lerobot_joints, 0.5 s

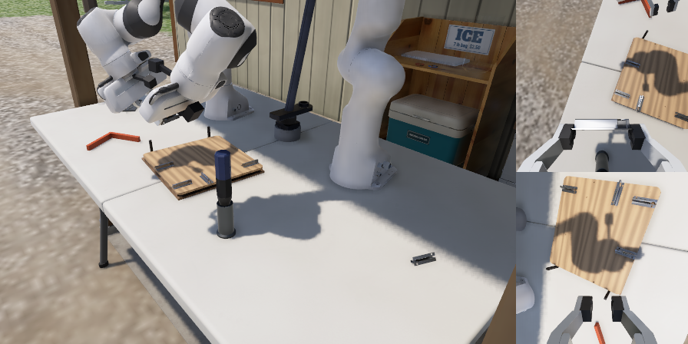R joints 18 11 7 122 25 63 -88, 499 -80 213, -37 28 -89, 92 20 -33, 20. L joints 29 -3 -17 137 57 42 -105, 564 190 275, 17 -61 -77, -96 -27 0, 57. Camera 945 966 587, -56 -67 -48, -77 64 0
{"right_j1.pos": 18.1, "right_j2.pos": 11.5, "right_j3.pos": 7.4, "right_j4.pos": 121.9, "right_j5.pos": 25.4, "right_j6.pos": 62.6, "right_j7.pos": -88.1, "right_grip.pos": 25, "left_j1.pos": 28.7, "left_j2.pos": -3.2, "left_j3.pos": -16.7, "left_j4.pos": 136.5, "left_j5.pos": 56.5, "left_j6.pos": 41.7, "left_j7.pos": -104.7, "left_grip.pos": 71}

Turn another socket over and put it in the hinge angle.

{"right_j1.pos": 15.3, "right_j2.pos": 8.4, "right_j3.pos": 6.0, "right_j4.pos": 119.4, "right_j5.pos": 36.0, "right_j6.pos": 71.2, "right_j7.pos": -73.9, "right_grip.pos": 25, "left_j1.pos": 29.2, "left_j2.pos": 13.5, "left_j3.pos": -12.6, "left_j4.pos": 123.6, "left_j5.pos": 80.7, "left_j6.pos": 55.6, "left_j7.pos": -126.7, "left_grip.pos": 59}
